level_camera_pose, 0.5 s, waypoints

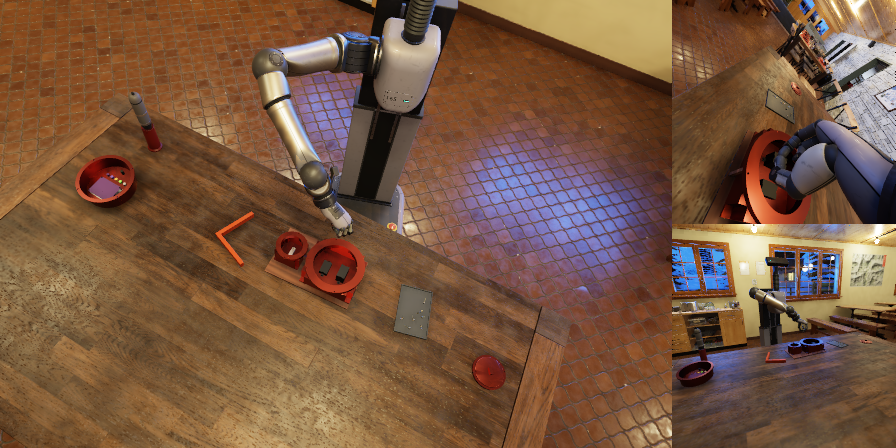R 116 1036 607, 3 100 -3, 74 -4 -67, 0, tips 15 34 91, 16 44 92, 6 37 56, -9 35 50. Base. Camera 1168, 9 85 52, 100 -10 0
R529759402503600497574496433000t500500500i500500500m500500500r500500500 B500500500

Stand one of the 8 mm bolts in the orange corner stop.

R497759404502600497548496412001t500503499i501497498r500500499
